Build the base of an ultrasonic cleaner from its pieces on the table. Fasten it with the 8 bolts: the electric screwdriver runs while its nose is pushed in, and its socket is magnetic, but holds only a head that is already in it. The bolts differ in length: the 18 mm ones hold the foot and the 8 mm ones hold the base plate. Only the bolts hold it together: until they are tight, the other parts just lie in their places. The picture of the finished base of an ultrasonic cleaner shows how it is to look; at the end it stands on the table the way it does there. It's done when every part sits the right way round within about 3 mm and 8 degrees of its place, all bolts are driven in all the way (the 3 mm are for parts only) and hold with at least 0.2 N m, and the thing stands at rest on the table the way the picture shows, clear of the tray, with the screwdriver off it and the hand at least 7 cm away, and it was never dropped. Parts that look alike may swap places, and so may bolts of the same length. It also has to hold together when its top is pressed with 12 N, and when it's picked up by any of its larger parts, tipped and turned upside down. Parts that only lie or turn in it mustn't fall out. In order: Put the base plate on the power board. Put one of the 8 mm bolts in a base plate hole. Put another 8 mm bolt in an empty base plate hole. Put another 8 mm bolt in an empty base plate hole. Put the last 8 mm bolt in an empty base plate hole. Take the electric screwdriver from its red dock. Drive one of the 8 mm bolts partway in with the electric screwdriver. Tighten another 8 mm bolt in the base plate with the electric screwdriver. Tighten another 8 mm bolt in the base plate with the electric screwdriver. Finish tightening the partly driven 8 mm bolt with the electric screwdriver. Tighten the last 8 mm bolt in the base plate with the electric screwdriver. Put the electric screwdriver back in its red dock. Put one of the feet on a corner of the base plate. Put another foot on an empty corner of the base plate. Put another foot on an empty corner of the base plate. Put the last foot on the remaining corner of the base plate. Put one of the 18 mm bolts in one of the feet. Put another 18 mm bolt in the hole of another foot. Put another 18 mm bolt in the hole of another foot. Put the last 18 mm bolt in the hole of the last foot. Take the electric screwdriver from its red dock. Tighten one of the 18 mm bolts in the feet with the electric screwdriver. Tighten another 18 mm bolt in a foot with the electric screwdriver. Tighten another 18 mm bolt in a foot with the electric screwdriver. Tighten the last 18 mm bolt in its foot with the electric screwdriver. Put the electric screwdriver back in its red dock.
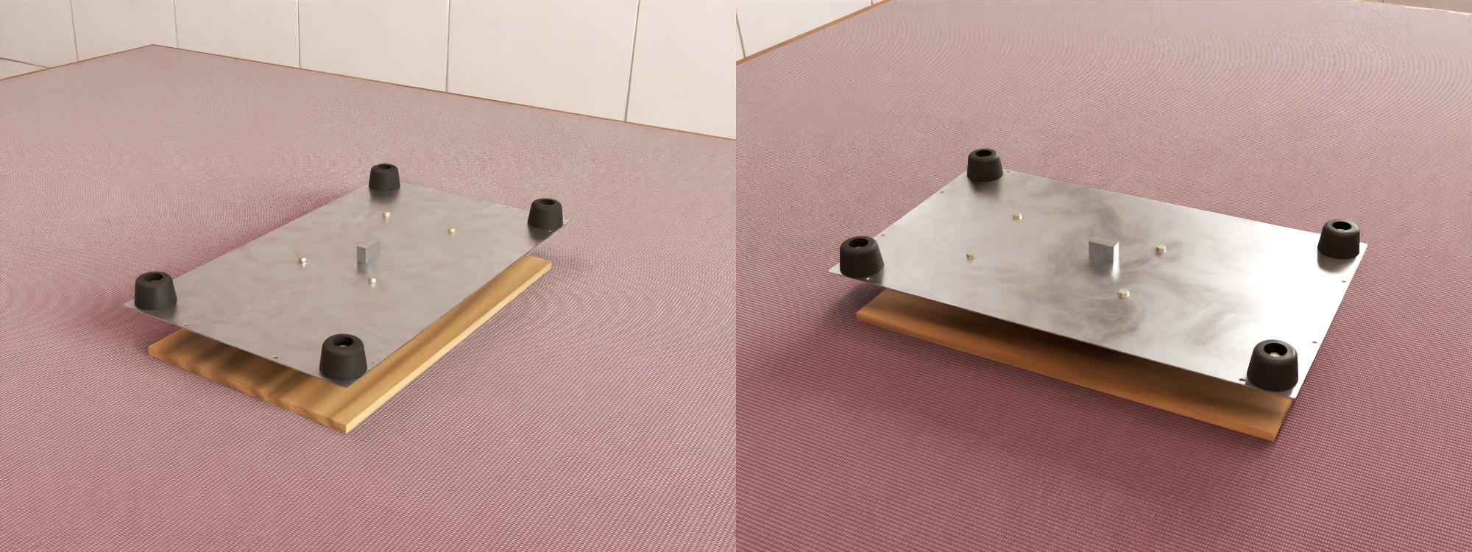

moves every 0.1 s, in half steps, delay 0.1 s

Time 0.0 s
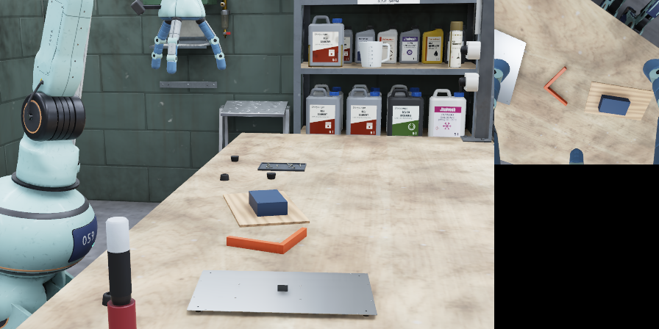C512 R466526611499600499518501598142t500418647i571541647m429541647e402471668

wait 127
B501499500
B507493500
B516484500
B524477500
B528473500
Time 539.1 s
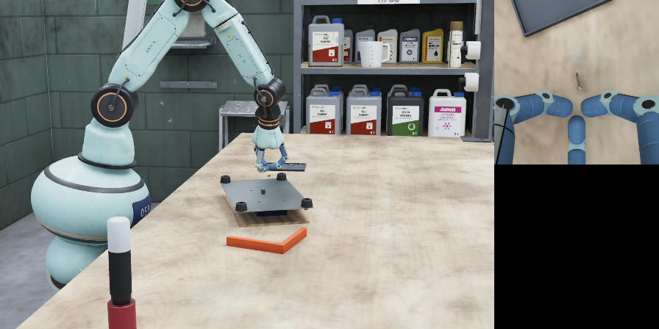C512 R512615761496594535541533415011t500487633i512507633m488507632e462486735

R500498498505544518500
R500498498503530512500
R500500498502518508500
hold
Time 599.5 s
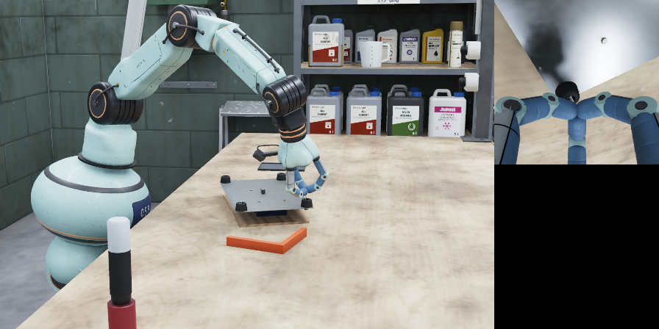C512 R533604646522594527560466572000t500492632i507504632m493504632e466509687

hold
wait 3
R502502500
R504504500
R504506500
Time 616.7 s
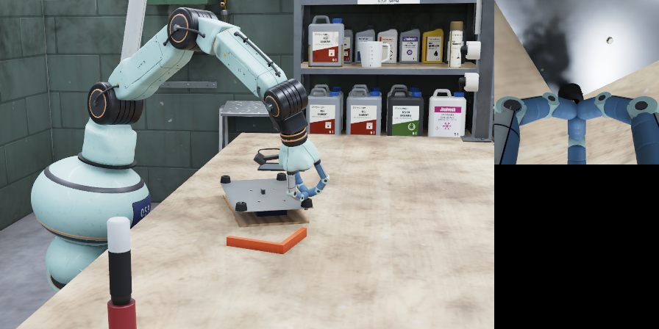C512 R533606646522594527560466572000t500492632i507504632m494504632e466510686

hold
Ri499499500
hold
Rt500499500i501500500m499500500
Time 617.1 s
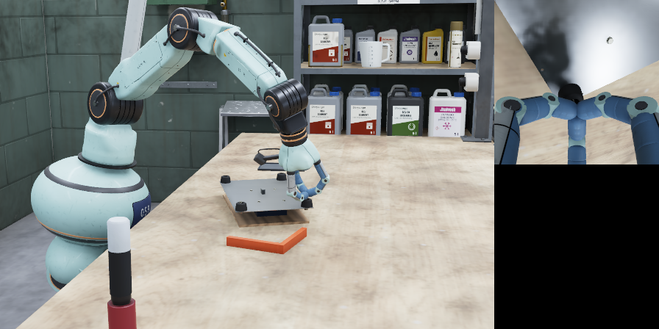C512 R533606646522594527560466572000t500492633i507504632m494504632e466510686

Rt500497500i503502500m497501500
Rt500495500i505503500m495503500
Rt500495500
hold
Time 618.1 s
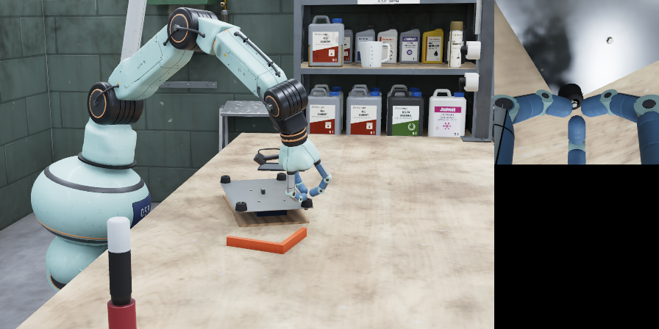C512 R533606646522594527560466572011t500486632i512507632m488507633e466510686

R500490500496500502500
R500486500492500504500
R500482500488500509500
R500478500485500513500
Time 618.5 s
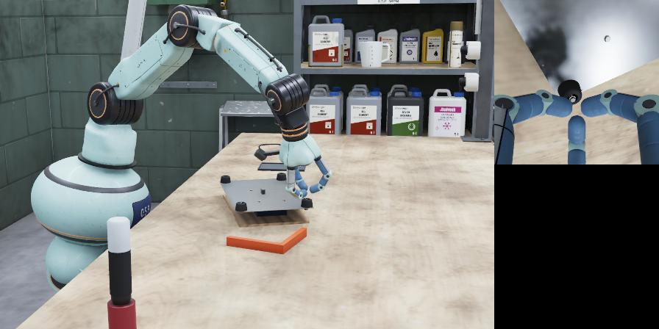C512 R533603645518596522562472574012t500486632i512507632m488507633e466508688

R500474502481500517500
R502474502479500519500
R502478500479500519500
R502482500481500517500
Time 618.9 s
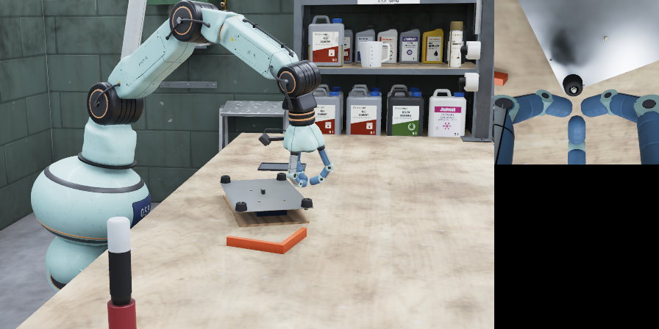C512 R533597645506600507564491576012t500486632i512507632m488507633e468505694

R500486500487500513500
R500490502492500508500
R500496500496500504500
hold
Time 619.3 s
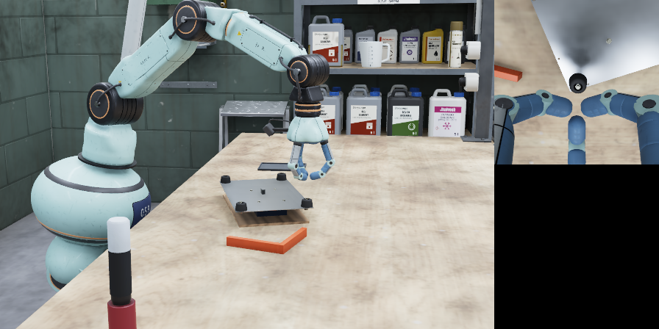C512 R533595645499600500564501577012t500486632i512507632m488507633e469505696

hold
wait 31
R500500506t500498500i502501500m498501500
R499500518500502500500
R502502536
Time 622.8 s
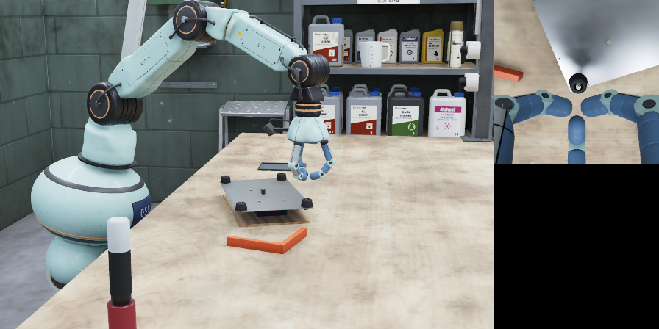C512 R533595646499600500565501576014t500485632i513507632m487508633e469504697

R503502556500504500500
R503504578500506500500
R504506592500506500500
R504506600500506500500
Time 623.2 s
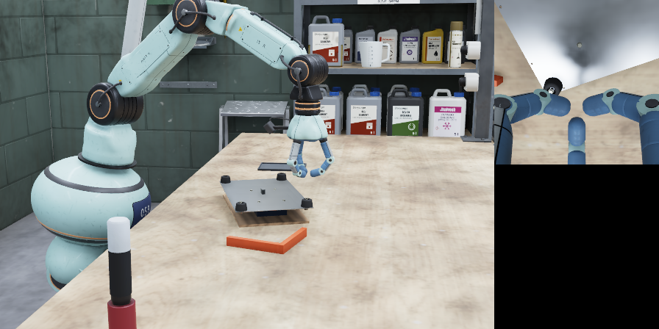C512 R534596662499600499568501574016t500484632i514508632m486508633e467498705

R507506606500506500500
R507504602500506500500
R506504598502506500500
R504506596502506500500
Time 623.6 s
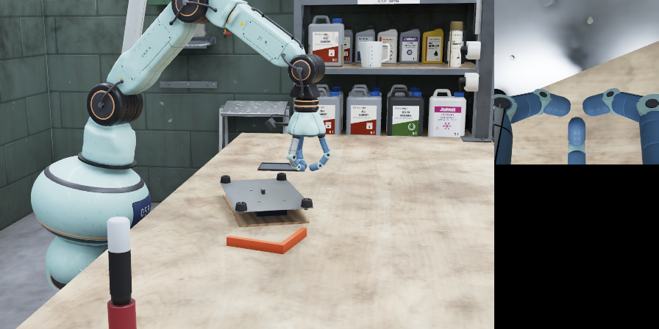C512 R535597685500600499571501571016t500484632i514508632m486508633e466492715

R504508596502506500500
R504506600500506500500
R506506600500506500500
R504506600502506500500
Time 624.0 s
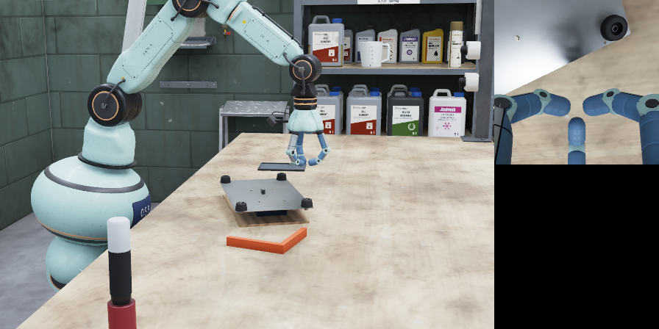C512 R536599704500600498574501568016t500484632i514508632m486508633e465490724

R502508600502506500500
R500510598502506500500
R502514600502506500500
R504514600502506500500
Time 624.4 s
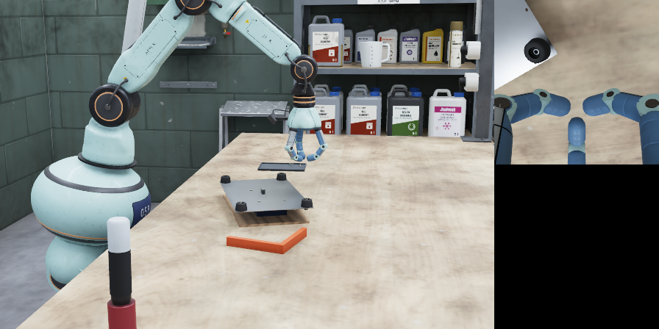C512 R537601725500600499577501564016t500484632i514508632m486508633e465489732

R502518598502506502500
R500518600500506500500
R504516598500506500500
R506518596502506500500
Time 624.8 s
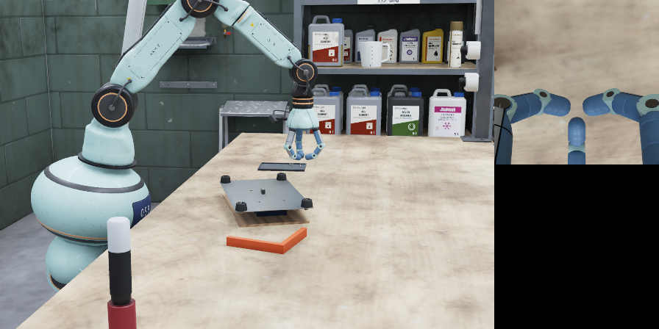C512 R538604747500600498580501560016t500484632i514508632m486508633e468491740

R506520596502506500500
R506518594502506500500
R506518598502506500500
R506518598500506500500
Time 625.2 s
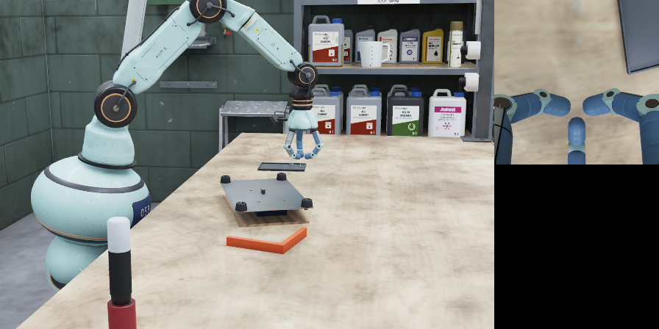C512 R540609771500600499583501556016t500484632i514508632m486508633e472496749

R506516598500506500500
R504514594502506498500
R502512580502506498500
R501510562502504500500
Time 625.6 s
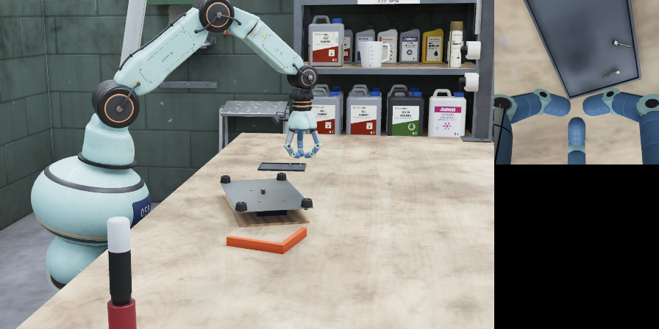C512 R541612789500600498585500552016t500484632i514508632m486508633e475502759

R502508542502502500500
R501506524
R500502508
R500500502
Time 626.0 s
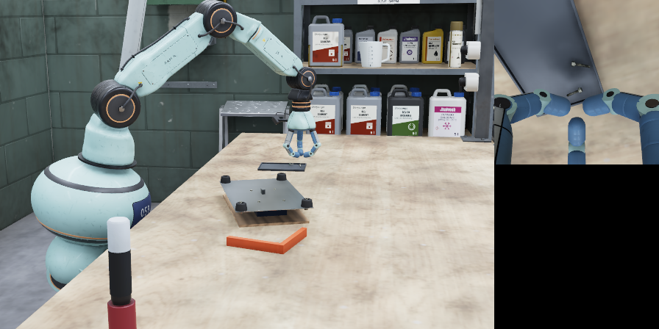C512 R541613797500600499586500551016t500484632i514508632m486508633e476504762

hold
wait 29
R500504500
R498510502
R496520504
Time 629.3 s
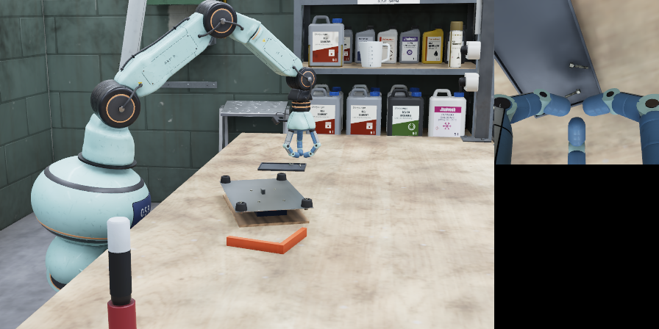C512 R541614797500600499586500551016t500484632i514508632m486508633e476505762

R494528506
R496530506
R498526504
R500518502
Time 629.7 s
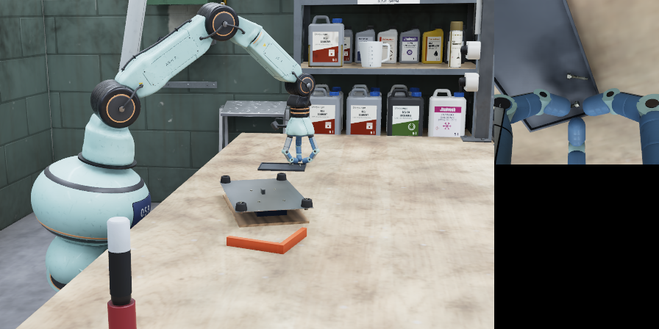C512 R540620799500600499586500551016t500484632i514508632m486508633e478507763

R500510500
hold
Ri500501501m499501502
hold
Rm498501503
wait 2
Rt500505500i496498501m502499502
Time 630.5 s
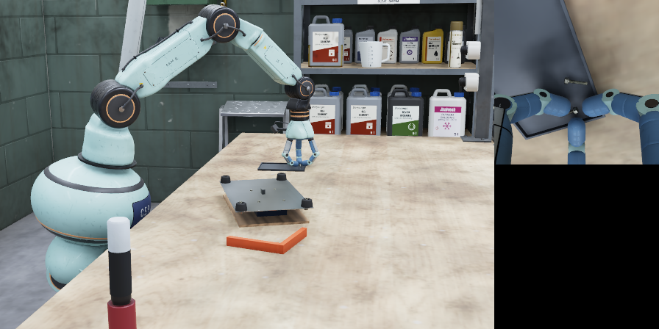C512 R540621799501600499586499551014t500484632i513507632m487507631e478507764

hold
Rt500505500m503498501
Rt500504500i496498500m503498501
Rt500504500i496498500
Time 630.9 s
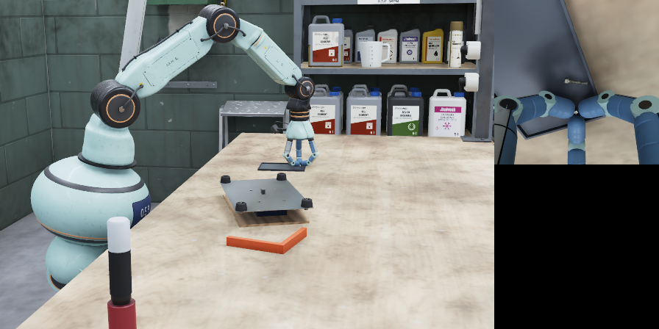C512 R540621799501600499586500551003t500491632i508505632m491505631e478508764

Rt500504500i496498500m503499501
Rt500500499i500500499m499501501
Rt500502498i497499497m502499499
Ri496498497m503498498
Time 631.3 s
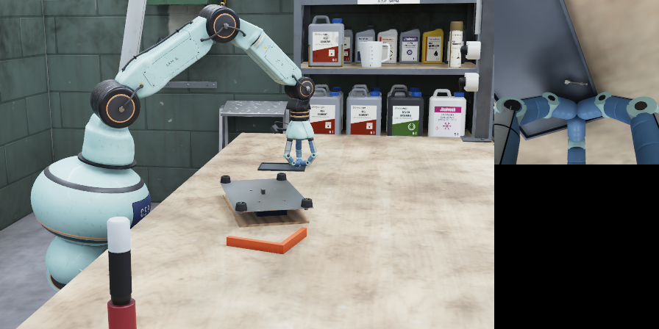C512 R540621799501600499586500551002t500491632i507504632m492505631e478508764

Rt500503498
Ri496498497m504498498
Rt500503498
hold
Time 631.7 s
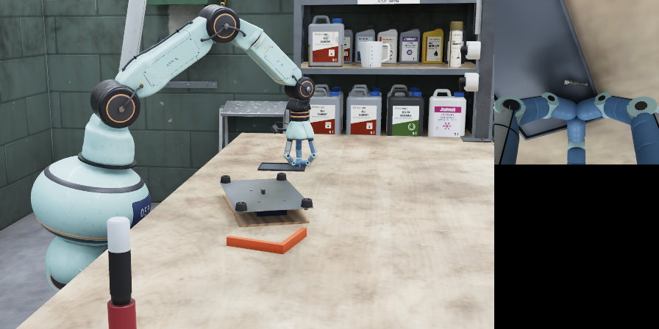C512 R540621799501600499586500551001t500492632i507504632m492505631e478508764

hold
hold
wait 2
R500500500
R500498500
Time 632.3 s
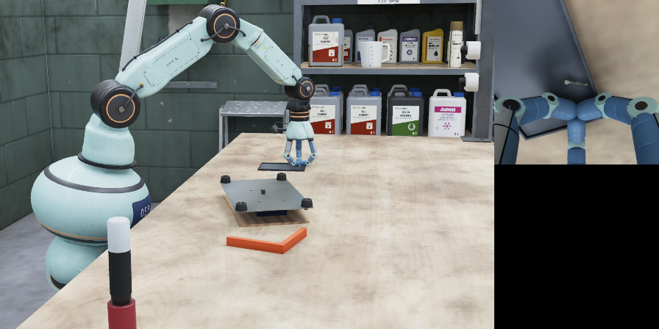C512 R540621799501600499586500551001t500492632i507504632m492505631e478508764

R500494500m504497497
R500486500i496498498
R502478500
R502478500
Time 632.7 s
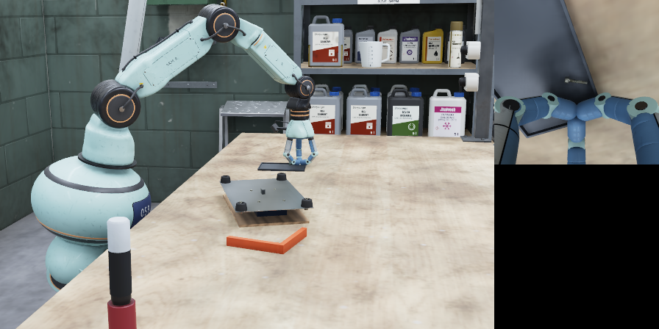C512 R540618799501600499586500551001t500492632i507504632m492505631e477506763

R500482500
R500488500
R500494500
hold
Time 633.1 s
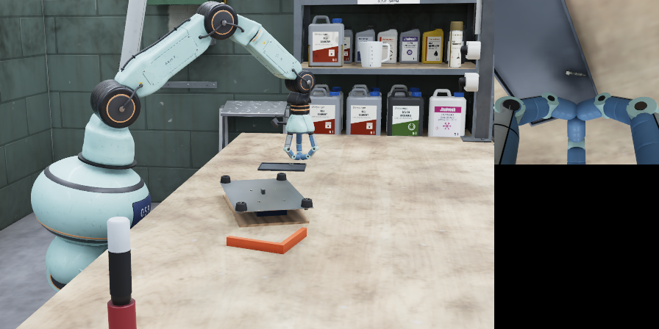C512 R540616799501600499586500551001t500492632i506504632m492505631e476505763

hold
hold
hold
Ri497498498
Rm505497496
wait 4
R498496494
R495490482
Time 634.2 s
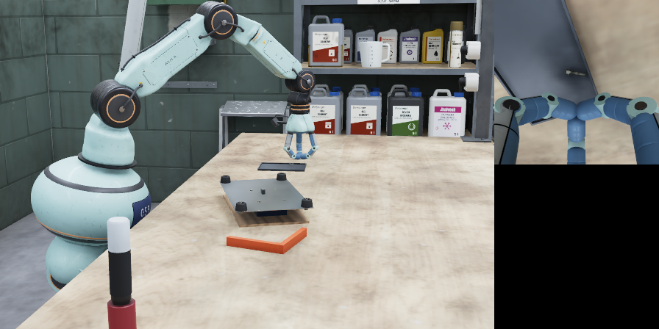C512 R540615798501600499586500551001t500492632i507504632m492505631e476505762

R490486462500498500500
R483484439
R478488419500496500500
R474496411498494500500
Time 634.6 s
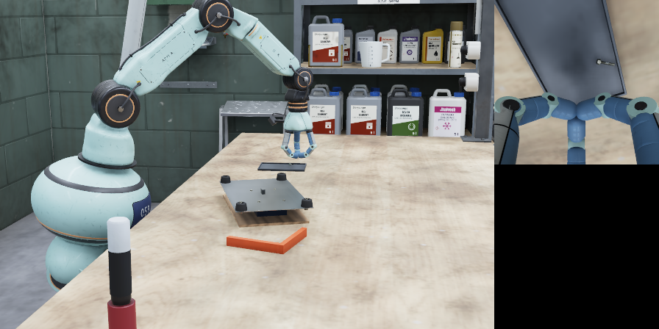C512 R536612783501600500584499553001t500492632i507504632m492505631e473498755

R472504411498494502500
R474512411500496502500m505496496
R478522421500496500500
R481534435498496500500
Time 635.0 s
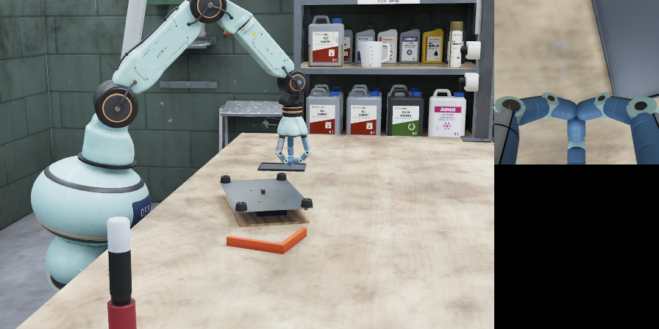C512 R530616765500600500582500557001t500492632i507504632m492504631e470493747

R486538457
R491532480
R498522494
R500512498
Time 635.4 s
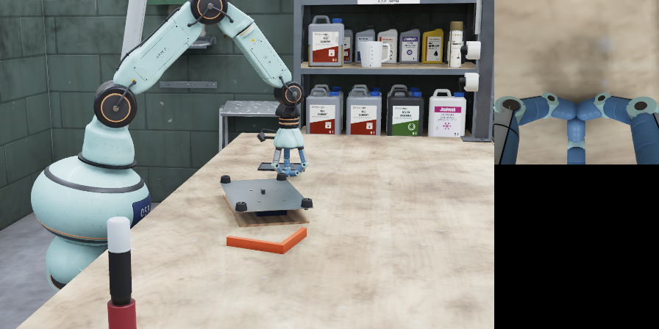C512 R529622761500600499582501557001t500492632i507504632m492504631e472495745

hold
Rt500503499
Rt500501499i498499499m503498498
Rt500500499i499500500m500500501
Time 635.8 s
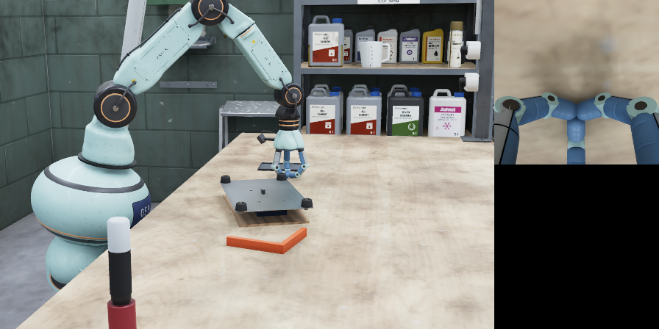C512 R529622761500600499582501557001t500492632i507504632m492504631e472495745

Rt500498500i502501500m498501500
Rt500495500i504502500m496503500
Rt500493500i507504500m494504500
Rt500494501i506504501m495503501
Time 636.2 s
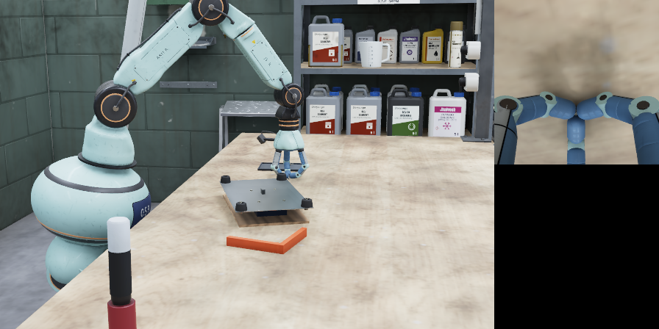C512 R529622761500600499582501557008t500488632i510506631m489506631e472495745

Rt500495501i504502501m498502501
Rt500498501i502501501
Rt500498501i502501501m500500501
hold
R500500502500498500500
R500496502i501501501
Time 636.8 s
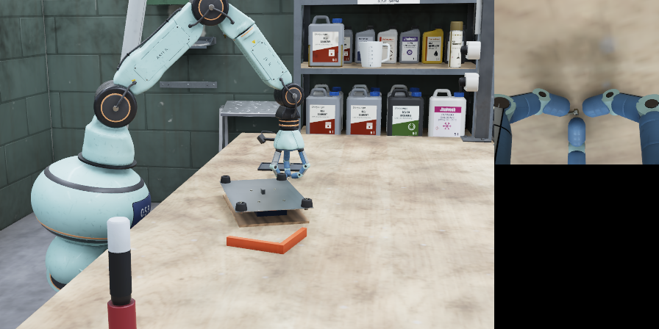C512 R529622761500600499582501557016t500483632i514508632m486508632e472495745

R500490502498494500500t500501500i499499500m501499499
R500484502494484500500t500504498i496498497m504498497
R502484506488470501500t500505497i494497496m506497496
R502486508482456501500t500504498i495497497
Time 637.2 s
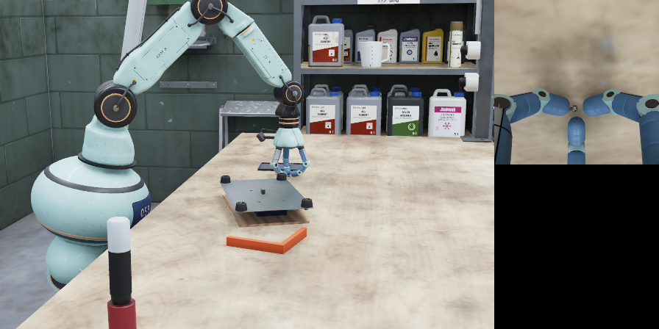C512 R529620761500600496577503564012t500485632i512507631m488507631e471494746

R502488510478444503500m503498499
R503490512476440507500t500502500
R503490512474438511500i499499500m501499500
R505490512473438513500t500498502i503502503m496502503
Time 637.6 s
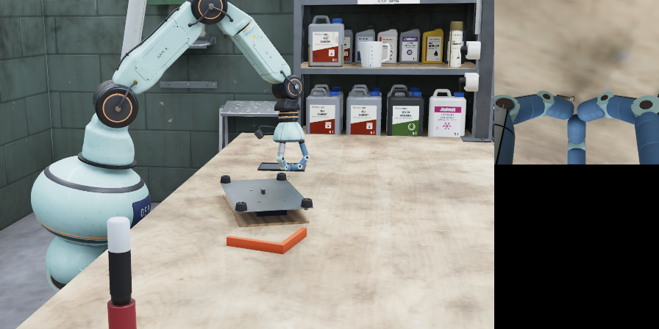C512 R530617763502598480544518588004t500489630i508505629m492504629e471495752

R502492510475442513500
R500494510479450513500i503502503
R500494506483462513500
R500496504486474509500
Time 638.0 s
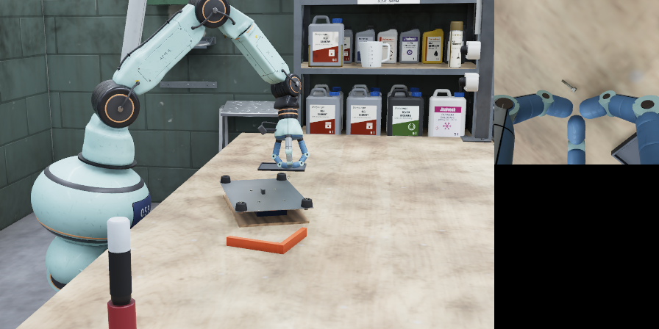C512 R530615765503593462500538593010t500486632i511507632m488506632e472498757

R500498504492486504500
R498500502498494502500
hold
hold
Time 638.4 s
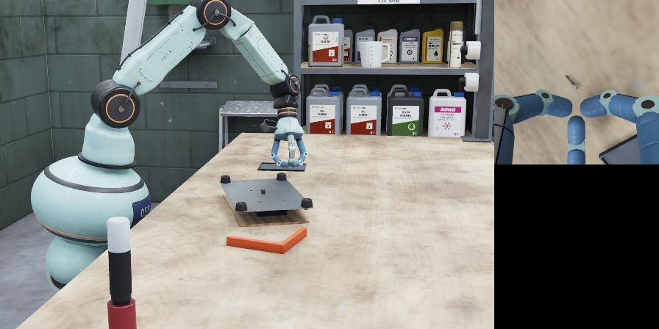C512 R530614765504591460492540591011t500486632i511507632m488506632e472498758

hold
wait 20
R500504496500504500500
R498508490500510500500
R495514484500516500500
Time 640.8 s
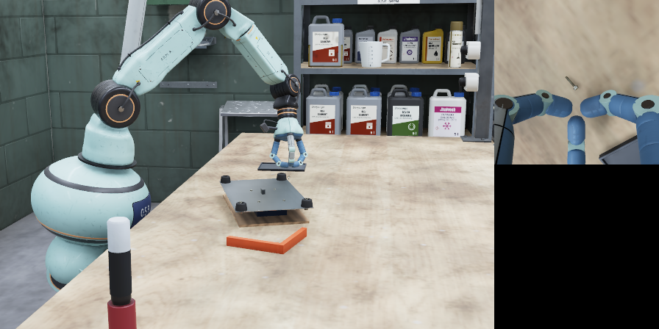C512 R530615764503592460495540591011t500486632i511507632m488506632e473499758

R493522480500522500500
R493524482500520500500
R496522490500512500500
R498518496500506500500
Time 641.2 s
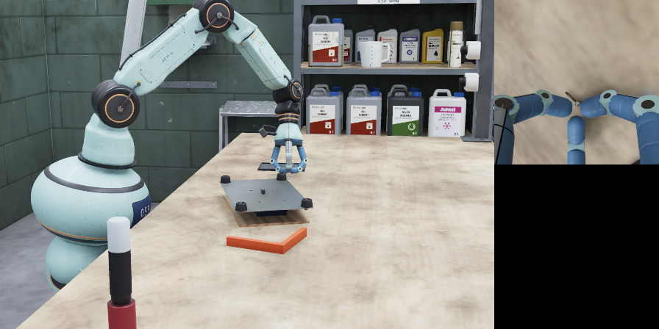C512 R529619761498592460507540591011t500486632i511507632m488506632e475501757

R500510498
R500504500
R500504500m500500501
Ri501501501
Rm500501501
hold
Rt500502500i499501501m502500501
Rt500505500i497499501m504499501
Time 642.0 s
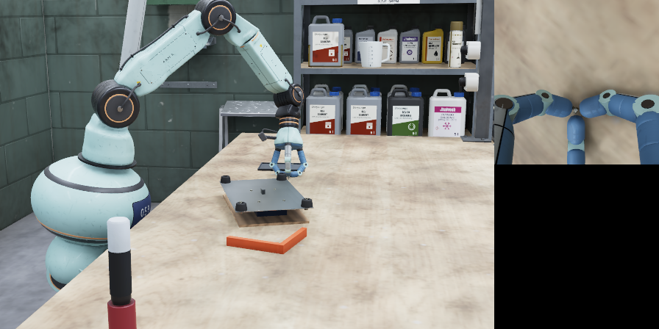C512 R529621761497592460509540591010t500487632i511506632m489506632e476502757

hold
Rt500505501i496498501m504498501
Rt500505500i496498500m504498500
Rt500502500i498500500m504498500
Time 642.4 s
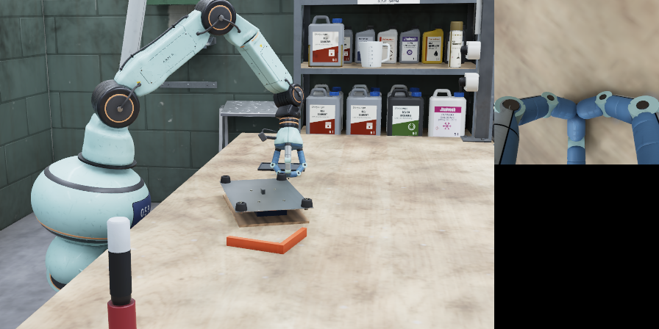C512 R529621761497592460509540591001t500492633i508504633m493504633e476502757

Rt500501498i498499498m502499498
Rt500502497i496498496m504498496
Rt500502498i496498497
hold
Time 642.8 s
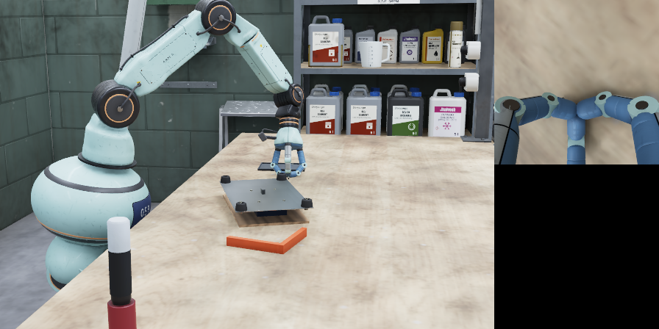C512 R529621761497592460509540591001t500492632i508504632m493504632e476502757

Rm503499498
hold
Ri497498498
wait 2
R500502498
R500500498
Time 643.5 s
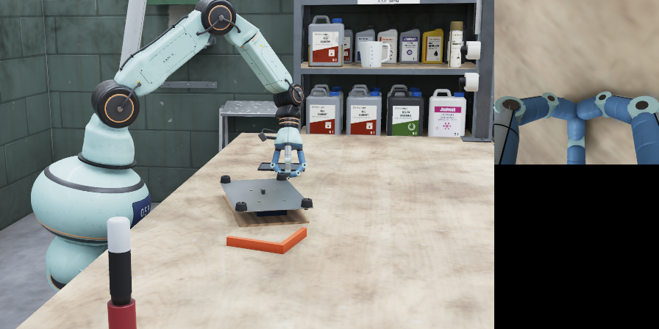C512 R529621761497592460509540591001t500492632i508504632m493504632e476502757

R502498498
R502496498
R500494500m503498498
R500494502t500502499i497499498
